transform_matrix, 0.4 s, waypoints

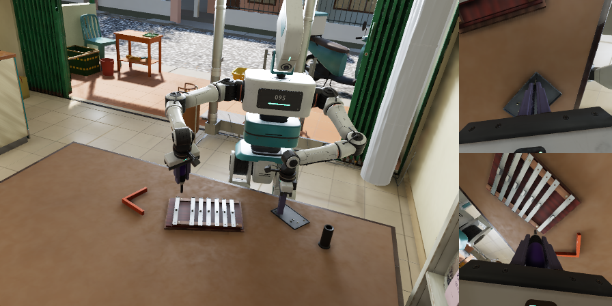R 464 -397 922, -39 -3 -92, 53 -82 -20, 30. L 430 36 777, 0 0 -100, -100 4 0, 7. Base. Camera 1704 -251 1703, -89 3 -46, -2 100 9
right matrix: 0.752 0.533 -0.388 0.464 0.567 -0.823 -0.030 -0.397 -0.336 -0.198 -0.921 0.922; gripper: 0.030
left matrix: -0.045 -0.999 0.001 0.430 -0.999 0.045 -0.002 0.036 0.002 -0.001 -1.000 0.777; gripper: 0.007
base: 0.000 0.000 0.000

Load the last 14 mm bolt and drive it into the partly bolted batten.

right matrix: 0.752 0.532 -0.388 0.464 0.567 -0.823 -0.031 -0.397 -0.336 -0.197 -0.921 0.923; gripper: 0.021
left matrix: -0.277 -0.961 0.001 0.431 -0.961 0.277 -0.002 0.059 0.002 -0.002 -1.000 0.778
